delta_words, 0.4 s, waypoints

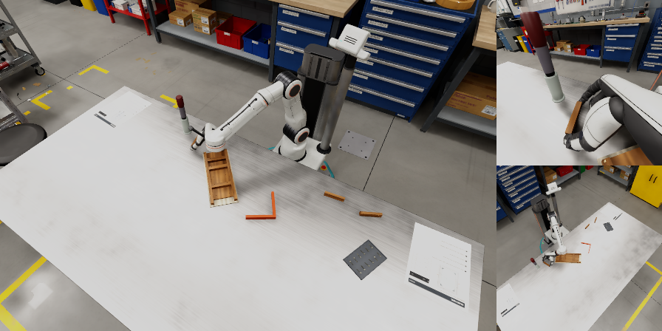R -274 1067 1029, -59 78 20, 32 0 95, 58, tips 22 11 177, 21 118 178, 9 63 89, -14 61 79, -32 60 72. Base. Camera 1847, 0 78 63, 100 0 0

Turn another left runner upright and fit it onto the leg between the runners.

R left 1 up 25 near 1 tipaway 2 ccw 3 tipright 3 close 15t499516499i501483499m500500500r500500500l500500500 B500500500
